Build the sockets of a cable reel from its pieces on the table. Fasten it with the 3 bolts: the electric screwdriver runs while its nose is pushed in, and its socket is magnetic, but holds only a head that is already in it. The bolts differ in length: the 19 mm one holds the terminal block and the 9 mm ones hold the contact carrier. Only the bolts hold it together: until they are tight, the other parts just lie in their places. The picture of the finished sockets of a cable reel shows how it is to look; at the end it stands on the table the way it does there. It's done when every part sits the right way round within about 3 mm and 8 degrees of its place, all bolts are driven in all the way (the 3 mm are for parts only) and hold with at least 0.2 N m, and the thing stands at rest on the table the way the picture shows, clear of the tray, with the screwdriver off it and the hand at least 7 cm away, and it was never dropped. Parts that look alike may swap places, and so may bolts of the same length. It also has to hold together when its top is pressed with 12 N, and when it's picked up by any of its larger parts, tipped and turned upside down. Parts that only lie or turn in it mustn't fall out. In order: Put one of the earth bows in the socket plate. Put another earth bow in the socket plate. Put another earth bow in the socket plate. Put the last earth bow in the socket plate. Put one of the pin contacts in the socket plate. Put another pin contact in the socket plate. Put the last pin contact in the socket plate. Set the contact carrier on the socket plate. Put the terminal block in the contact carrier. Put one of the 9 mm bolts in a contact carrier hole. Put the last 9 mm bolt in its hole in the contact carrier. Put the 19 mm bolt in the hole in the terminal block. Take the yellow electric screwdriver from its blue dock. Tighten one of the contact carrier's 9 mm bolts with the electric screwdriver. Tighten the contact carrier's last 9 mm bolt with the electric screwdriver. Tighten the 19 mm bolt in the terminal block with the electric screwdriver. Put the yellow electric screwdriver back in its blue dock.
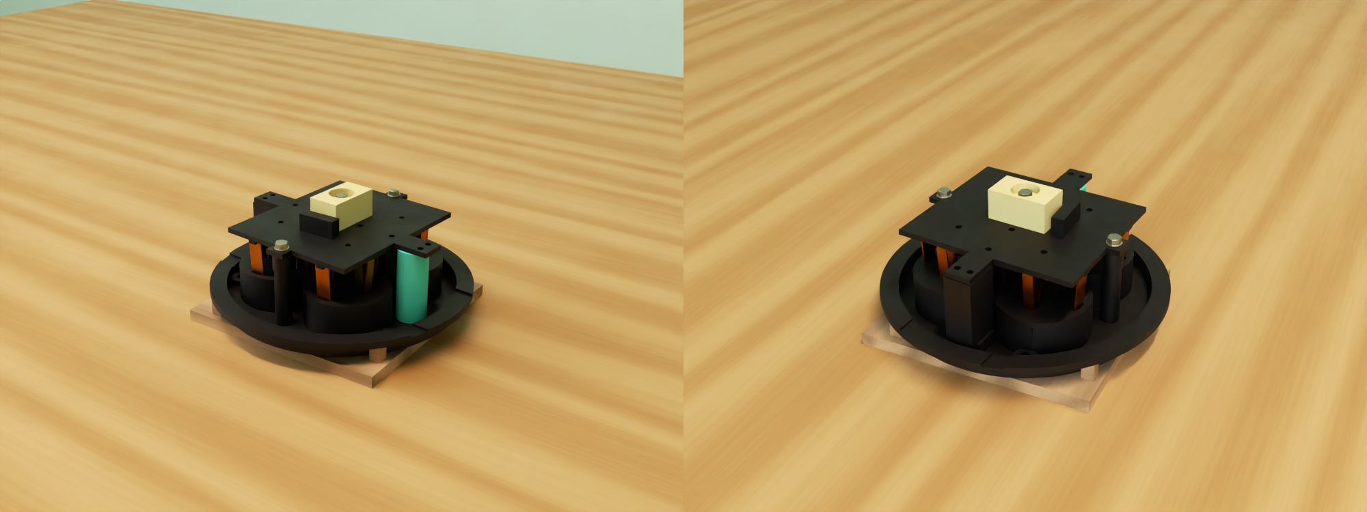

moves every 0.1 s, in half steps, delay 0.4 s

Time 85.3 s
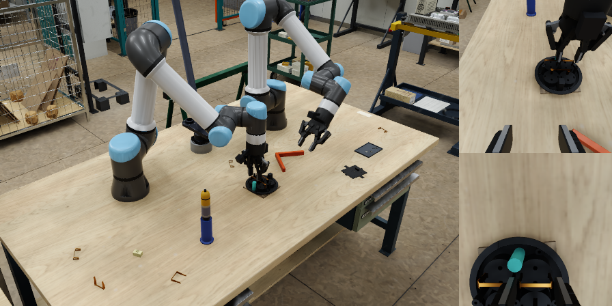C531 R526752622500600500434500575041 L578730640449572454432499573047

R500488500
R500482500
R500480500
R500482500
R502486499
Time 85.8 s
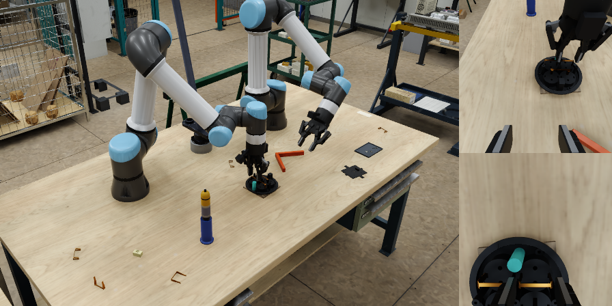C531 R526752622500600500434500575040 L578730640449572454432499573047

R502490499
hold
hold
hold
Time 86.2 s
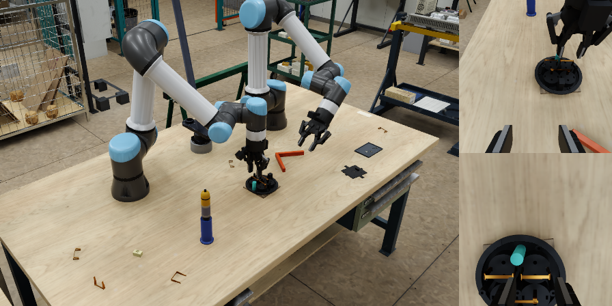C531 R526748622500600500434500575040 L578730640449572454432499573047

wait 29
R499486498
R499466494500502500500
R500444472500506500500
R499430447500512500512
